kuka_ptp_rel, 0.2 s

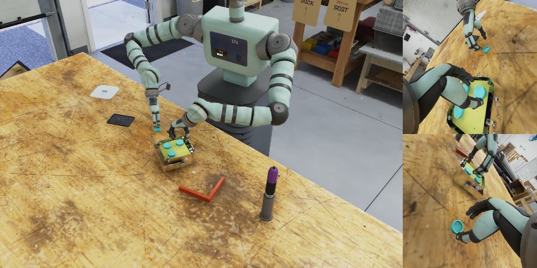R joints 37 69 -53 126 57 -55 46, 412 -188 47, 1 1 -100, 77 64 2, 44, tips 13 11 105, 20 67 105, 5 68 106. L joints 61 35 -55 94 92 -69 2, 484 -1 82, -1 -2 -100, -22 98 -2, 40, tips 13 -12 105, 20 -65 105, 6 -65 106. Torso joints 225. Base. Camera 1424 748 1026, -65 -45 -61, -56 83 0

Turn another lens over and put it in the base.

R: GRIP(44.2)
L: PTP_REL {A1 1.58, A2 0.92, A3 0.37, A4 1.25, A5 1.58, A6 -1.30, A7 1.73}
L: GRIP(39.2)
